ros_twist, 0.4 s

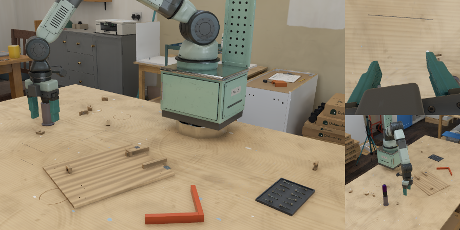R 432 -352 96, 0 0 -100, 24 -97 0, 73. Camera 1094 614 485, -78 -53 -33, -57 82 2

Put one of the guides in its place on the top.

twist: {linear: {x: -0.054, y: -0.157, z: -0.099}, angular: {x: 0.00, y: 0.01, z: 0.15}}
gripper: {position: 0.073}
